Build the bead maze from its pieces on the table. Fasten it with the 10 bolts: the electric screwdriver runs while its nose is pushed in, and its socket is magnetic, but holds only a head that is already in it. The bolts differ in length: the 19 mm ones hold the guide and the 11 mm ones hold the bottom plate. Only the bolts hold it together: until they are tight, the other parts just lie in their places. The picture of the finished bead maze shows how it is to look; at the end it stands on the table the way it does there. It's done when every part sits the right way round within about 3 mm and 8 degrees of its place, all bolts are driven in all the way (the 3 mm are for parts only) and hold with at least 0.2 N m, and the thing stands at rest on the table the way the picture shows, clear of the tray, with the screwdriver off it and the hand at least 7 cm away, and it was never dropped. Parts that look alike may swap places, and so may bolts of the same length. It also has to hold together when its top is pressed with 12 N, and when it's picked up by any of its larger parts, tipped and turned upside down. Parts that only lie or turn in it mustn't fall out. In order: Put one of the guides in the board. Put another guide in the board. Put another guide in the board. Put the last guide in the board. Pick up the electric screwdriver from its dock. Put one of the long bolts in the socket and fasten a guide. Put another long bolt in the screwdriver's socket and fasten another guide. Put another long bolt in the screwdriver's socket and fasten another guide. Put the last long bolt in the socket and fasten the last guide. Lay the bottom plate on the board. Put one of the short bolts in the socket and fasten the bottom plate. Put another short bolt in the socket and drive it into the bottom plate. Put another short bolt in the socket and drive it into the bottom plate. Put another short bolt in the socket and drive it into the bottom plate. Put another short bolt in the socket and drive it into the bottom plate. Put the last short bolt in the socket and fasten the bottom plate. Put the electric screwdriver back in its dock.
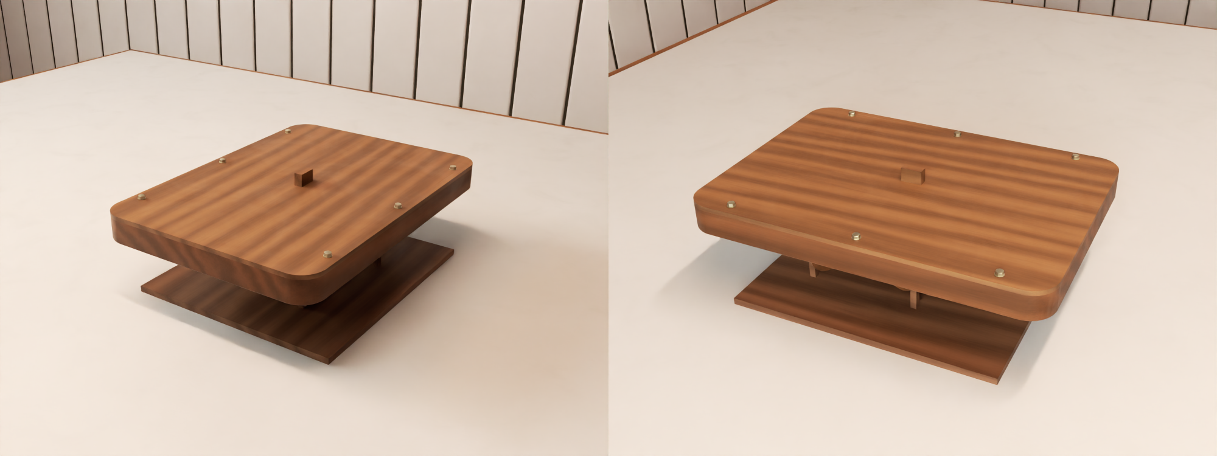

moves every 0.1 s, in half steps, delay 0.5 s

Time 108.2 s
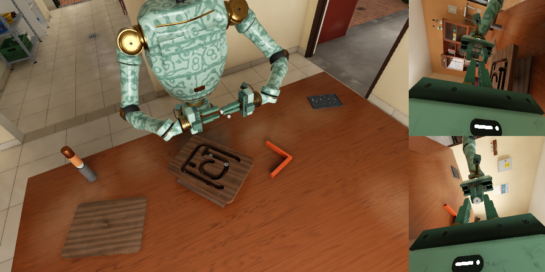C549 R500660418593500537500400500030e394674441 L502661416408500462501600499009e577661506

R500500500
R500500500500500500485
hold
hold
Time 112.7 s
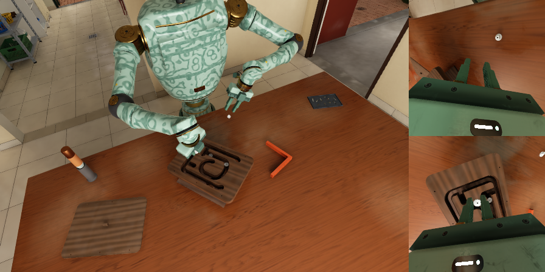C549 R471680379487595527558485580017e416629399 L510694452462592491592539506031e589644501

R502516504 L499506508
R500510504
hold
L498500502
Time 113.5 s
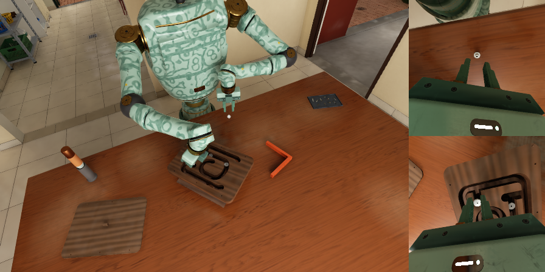C549 R468689375471594517552500585017e422632401 L511703462499600500600501500031e580648485

hold
hold
hold
hold
hold
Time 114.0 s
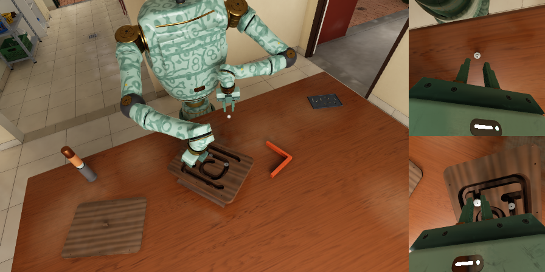C549 R468689375471594517552500585017e422632401 L510703462500600500600500501031e579648485

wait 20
R500500500
R502506500 L500512502
R502512502 L500526502
R502512502 L502534502
R502508502 L504534500
R500506502 L502528500
R498506500 L500520500
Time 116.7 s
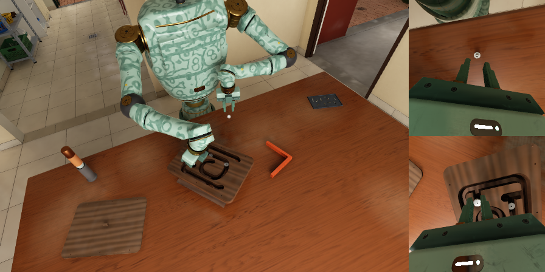C549 R468689375471594517552500585017e422632401 L510703462500600500600500500031e579648485

R498504500 L498516502
L500514504
L500508504
hold
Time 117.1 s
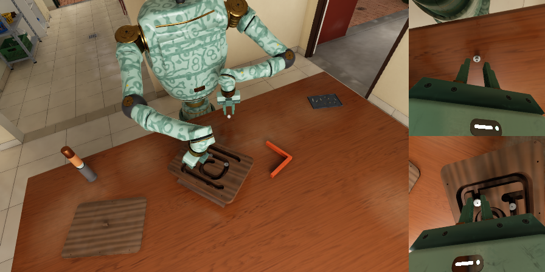C549 R469691375471594518552500585017e423633402 L511710462500600500600500501031e578652488

hold
L500500500500500500478
hold
hold
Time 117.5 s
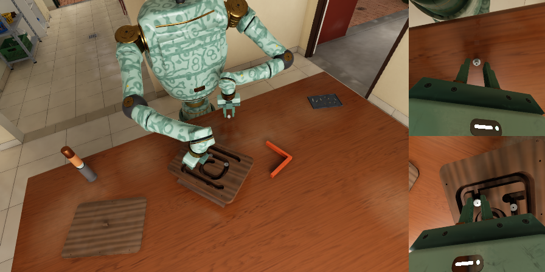C549 R469692375471594517552500585017e423634402 L511713462500600500600500500031e578653489

L500500500500500500497
hold
hold
hold
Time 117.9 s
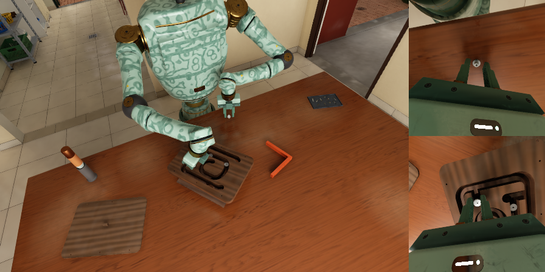C549 R469692375471594517552500585017e423634402 L511714462500600500600500500009e578653490

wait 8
R500498500500500500515
R500498500500500500507
hold
R500500502
hold
hold
hold
hold
hold
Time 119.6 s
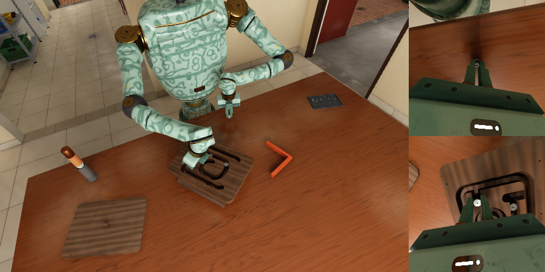C549 R469692375471594518552500585017e423634402 L511714462500600500600500500009e578653490

R500488502
R500474502
R500462502
R500460502
R500468500
hold
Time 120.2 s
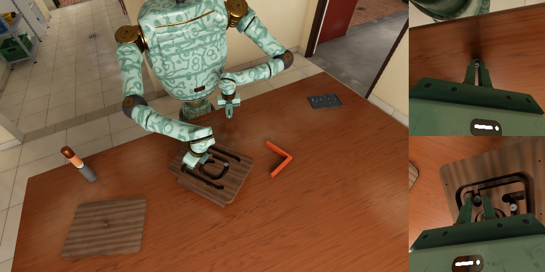C549 R469692375471594517552500585024e423634402 L511714462500600500600500500009e578653490

R500496500
hold
hold
hold
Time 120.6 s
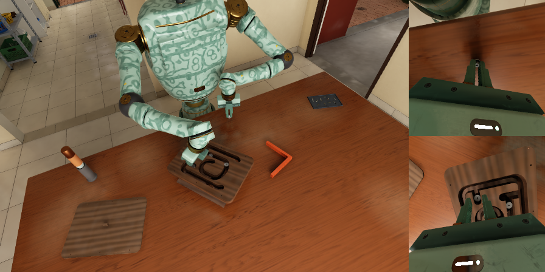C549 R469685375472594517552500585024e421628400 L511714462500600500600500500009e578653490

hold
hold
hold
R500500502500500500506 L500498502
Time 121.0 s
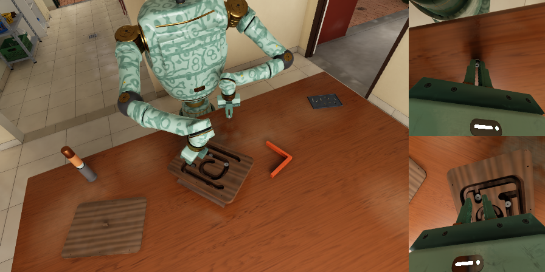C549 R469684375471594517552500585024e422628400 L511714462500600500600500500009e578653490

R507496511505504490500 L500482498
R516492522512512479500 L499462490500500502500
R523486534517518467500 L498438482500498504500
R528482545524522458500e449530507 L498420476499498506500
R534480549526524454500 L497408470499500506500
R536478549528526452500 L495404461497500506500
R538476548529526450500 L492410453497498514500
R536476545528526452500 L488424451496496522500
